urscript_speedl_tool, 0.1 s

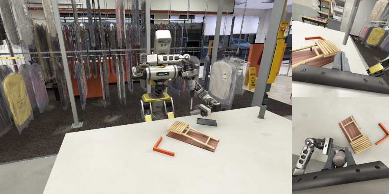R 324 322 1069, 25 92 -30, -78 1 -63, 27. L 330 519 1075, -96 14 -24, -24 0 97, 2. Base. Camera 630, -1 34 94, 100 2 0

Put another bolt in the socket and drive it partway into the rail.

speedl(in_tool([-0.016, 0.007, 0.040, 0.00, 0.00, 0.00]), a=5) # right
rq_move(254) # right
speedl(in_tool([0.000, 0.000, 0.000, 0.00, 0.00, 0.00]), a=5) # left
rq_move(248) # left
set_base([0.000, 0.000, 0.00])
